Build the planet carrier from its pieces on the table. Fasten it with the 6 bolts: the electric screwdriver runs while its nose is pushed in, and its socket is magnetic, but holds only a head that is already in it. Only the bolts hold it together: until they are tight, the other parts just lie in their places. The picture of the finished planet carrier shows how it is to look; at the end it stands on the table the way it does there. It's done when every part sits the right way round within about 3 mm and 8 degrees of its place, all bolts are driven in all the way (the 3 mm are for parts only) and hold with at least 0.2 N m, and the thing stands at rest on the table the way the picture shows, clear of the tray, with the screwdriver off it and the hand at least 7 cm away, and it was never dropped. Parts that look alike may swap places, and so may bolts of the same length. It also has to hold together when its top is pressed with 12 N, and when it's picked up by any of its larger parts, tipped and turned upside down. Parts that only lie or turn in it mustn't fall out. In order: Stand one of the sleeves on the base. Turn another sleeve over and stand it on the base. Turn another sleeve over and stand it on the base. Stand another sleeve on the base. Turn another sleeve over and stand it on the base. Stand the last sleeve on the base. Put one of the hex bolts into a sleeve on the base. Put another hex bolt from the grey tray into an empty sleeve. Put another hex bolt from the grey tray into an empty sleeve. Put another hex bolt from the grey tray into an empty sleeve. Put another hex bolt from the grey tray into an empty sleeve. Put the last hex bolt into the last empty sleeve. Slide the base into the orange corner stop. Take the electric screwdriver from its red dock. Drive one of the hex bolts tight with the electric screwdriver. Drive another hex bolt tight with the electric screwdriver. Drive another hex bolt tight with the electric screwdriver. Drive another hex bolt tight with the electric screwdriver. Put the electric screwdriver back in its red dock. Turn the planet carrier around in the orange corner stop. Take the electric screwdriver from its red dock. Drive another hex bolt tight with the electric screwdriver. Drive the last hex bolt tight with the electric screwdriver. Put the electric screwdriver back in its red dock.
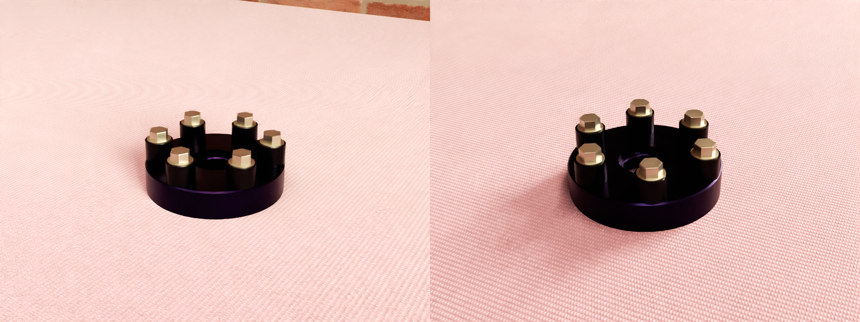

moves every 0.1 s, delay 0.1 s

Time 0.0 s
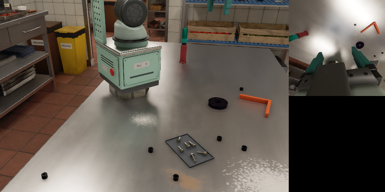C528 R585555566500600500553500415094e515462541

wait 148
R500500500500500500460
R501501499500500500460
R502504498500500500460
R505511495501500499460
R509520491501499498460
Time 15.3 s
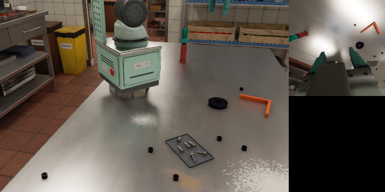C528 R586557565501600501553500415063e516462541

R513530486502498497467
R517538482502498496500
R519543479502498496500
R520544479503498496500
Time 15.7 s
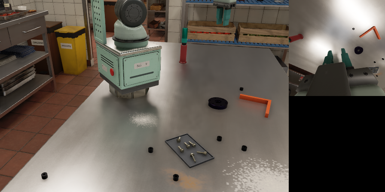C528 R591570559505600503555500417030e522464540

R520544479503498496500
R520544479503498496500
R520543480503498495500
R520544479503499495500
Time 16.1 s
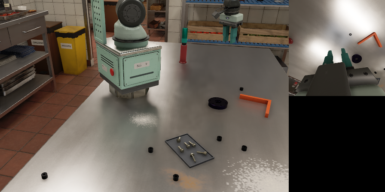C528 R600588550510599507558500418030e535472537

R520544481503498496500
R521545480503498496500
R521545480503498496500
R521544480503498495500
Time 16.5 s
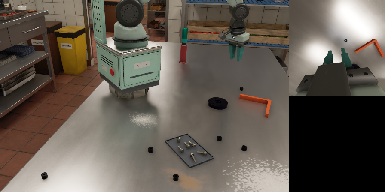C528 R609607542515598512560500420030e549483530

R518542482502498496500
R515540485502499497500
R510536491
R506532495501500498500
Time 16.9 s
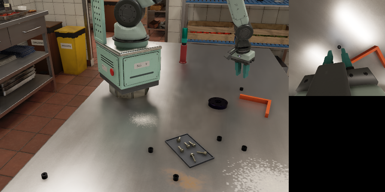C528 R616627535520597516562500421030e562501518

R503522498
R501512499
R500505500
hold
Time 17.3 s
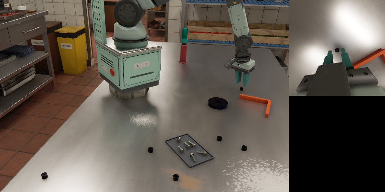C528 R617633534521596516562500421030e564506516

hold
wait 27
R500501500500500501500
R500501500499500501500
R500504500497500503500
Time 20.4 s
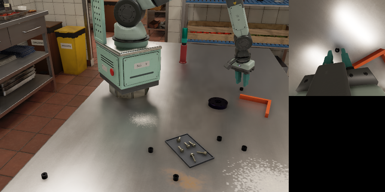C528 R617633534520597516562500421030e565506516

R501507500496500506500
R501511501494500508500
R501512500492500510500
R500511501492500509500
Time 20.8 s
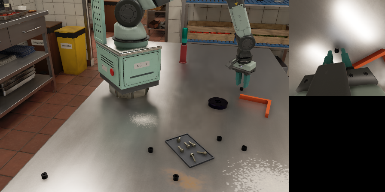C528 R617636534513599510562500421030e567509524

R500510500493500508500
R500507500495500506500
R501504500
R501502500499500501500
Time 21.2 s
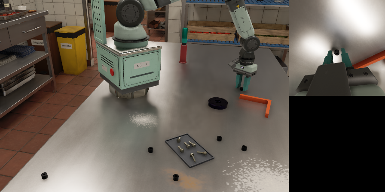C528 R617640534501600501562500421030e569515534

R500501500
hold
R500500500500500500470
hold
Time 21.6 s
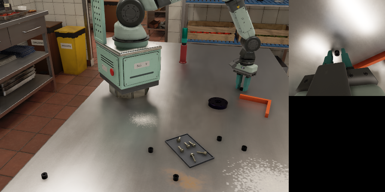C528 R617641534500600500562500421030e569516535

hold
hold
hold
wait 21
R500497500
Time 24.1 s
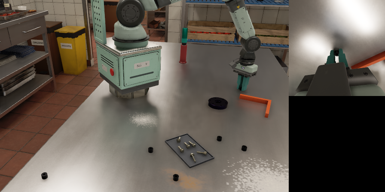C528 R617641534500600500562500421015e569516535

R500490500
R500481500
R499472499
R496472496
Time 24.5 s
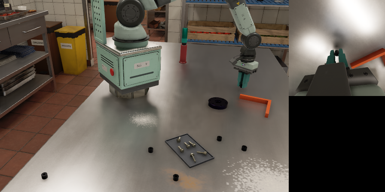C528 R617633534501600500562499421015e567510534

R489483489
R480492480
R471495470
R465494463
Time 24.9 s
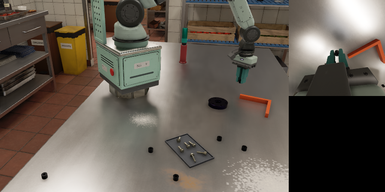C528 R609628526501600500562500421015e563502529

R462493460500501501500
R462493461
R461495460500501500500
R466499466
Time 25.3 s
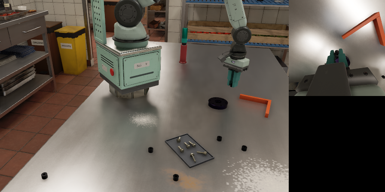C528 R596626512500600500561500421015e559496520

R474506473
R484514483
R492520491
R497519497
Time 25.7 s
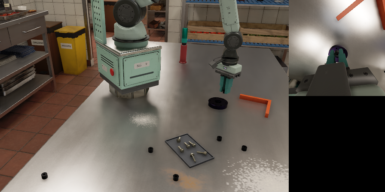C528 R586631501500600500561500421015e557496509

R500513499
R500506500
hold
hold
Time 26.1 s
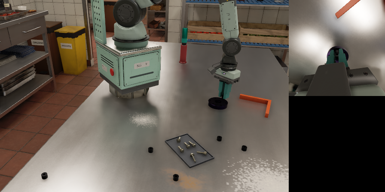C528 R585634501500600500561500421015e559499508

R500500500
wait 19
R501502501
R501504502
R500505503
R500504502
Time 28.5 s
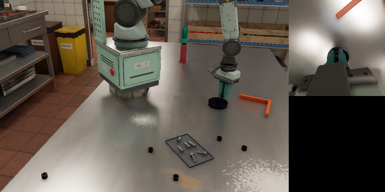C528 R586636502500600500561500421015e560500509

R500503501
R500503500
R500503499
R500500500
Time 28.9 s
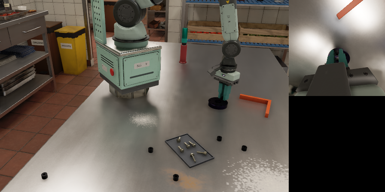C528 R586637502500600500561500421015e560501509

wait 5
R500500500500500500514
R500500499500500500509
hold
hold
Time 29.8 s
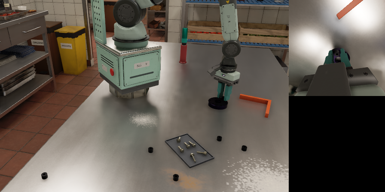C528 R586637502500600500561500421029e560501509

hold
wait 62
R500498500
R500492500
R500484500
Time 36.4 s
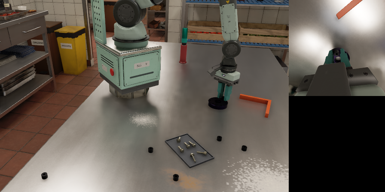C528 R586636502500600500561500421024e560500509

R500475499500501500500
R499473496
R496481488501503499500
R493493479501506498506
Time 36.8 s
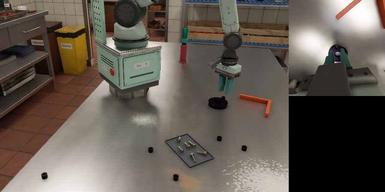C528 R586627501501600500560499420024e555493509

R489498465502510497500
R486499455503513496500
R483499448503515495500
R483499448502515495500
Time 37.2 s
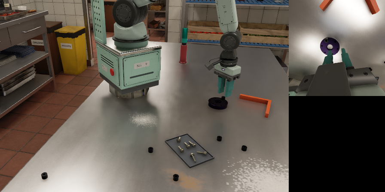C528 R581625485506600503547500411030e546491492

R482499446502515495500
R483500447502514495500
R483500446502515494500
R483500446501516494500
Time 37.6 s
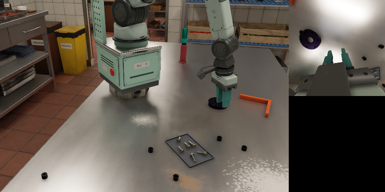C528 R573625462514599504527500404030e533493474

R483499447501516494500
R484501449501514494500
R486505456500512495500
R488511463500510496500
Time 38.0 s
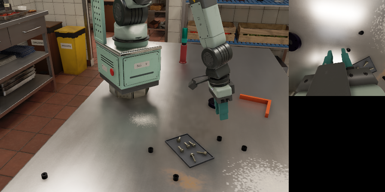C528 R566625441523597501505500400030e520497461

R494517478500506498500
R496520488500504499500
R499514497
R499509499
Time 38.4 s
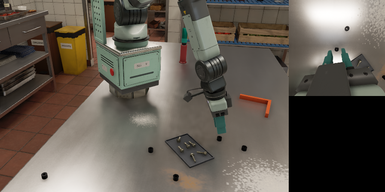C528 R563632432526597500496501400030e518504455

hold
hold
hold
hold
hold
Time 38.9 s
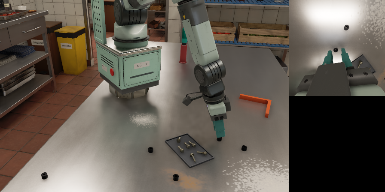C528 R564633432526597499496500400030e518504455

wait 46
R501502500499500497500
R501504501499500493500
R501506501500500491500
R501505501500500491500
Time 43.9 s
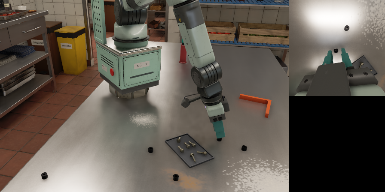C528 R564635432533594498496500400030e511507451

R501505502500500491500
R501505501500500491500
R501505501500500491500
R501505501499500491500
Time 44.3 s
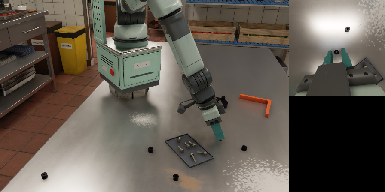C528 R564637433545589498496500400030e499514444

R501504501499500491500
R501504501500500492500
R501504501500500492500
R501504501500500494500
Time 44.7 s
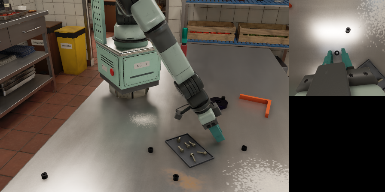C528 R565638433554584498496500400030e490520441

R501503501
R500503500
R500503500
R500503500
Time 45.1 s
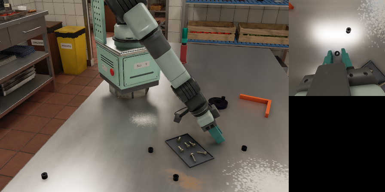C528 R565640433557582498496500400030e485525439

R500504500
R500500500
hold
hold
hold
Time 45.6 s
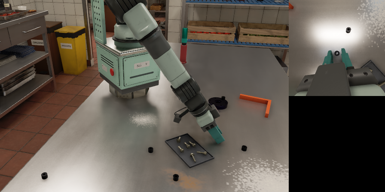C528 R565640433557582498496500400030e485525439

hold
hold
R500500500500500500470
hold
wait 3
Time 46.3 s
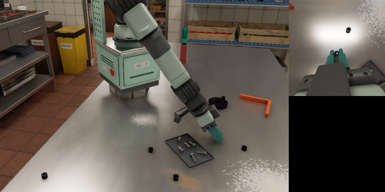C528 R565640433557582498496500400016e485525439

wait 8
R501499500
R501497500500500502500
R500495500500500505500
R499495501500500509500
R500497500501500514500
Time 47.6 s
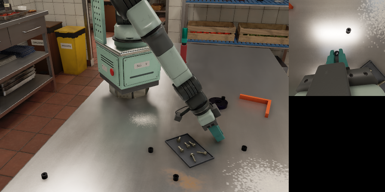C528 R565638433553585498496500400015e492519441

R500499499501500518500
R501499499501500520500
R500499500500500521500
R501499500500500521500
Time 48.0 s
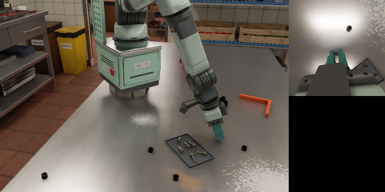C528 R565638433531595499496500400015e519508453

R501499500500500521500
R500500499501500521500
R500501500501500521500
R500500500500500521500
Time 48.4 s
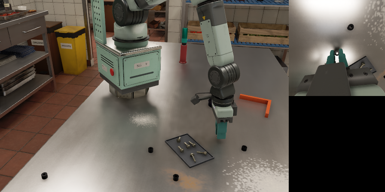C528 R565638433501600500496500400015e541510468

R500500500500500521500
R500500499500500520500
R500501500501500520500
R500501500501500520500
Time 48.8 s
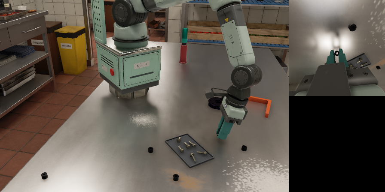C528 R565638433476597501496500400015e552517475

R500501500501500520500
R500503500500500517500
R499505500500500513500
R500505500500500509500
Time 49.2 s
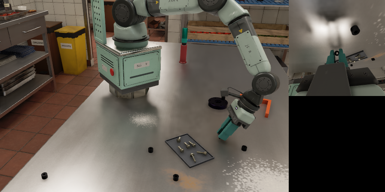C528 R565638433450587502496500400015e559531480

R500504499500500505514
R500502500500499502511
hold
R500501500500500499500
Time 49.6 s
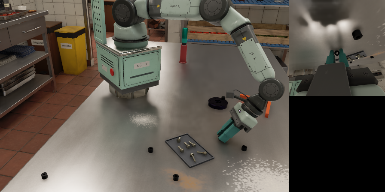C528 R565640433442582501497499400025e561538480

R500500500
R500499500
R500497500
R500495500500500498500
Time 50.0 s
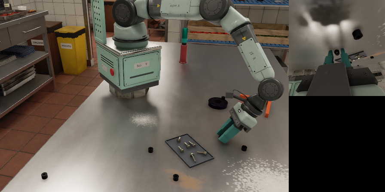C528 R565640433443582501497499400026e561537480

R500494500500500496500
R500496500500500492500
R500498500500500487500
R500499500499500484500
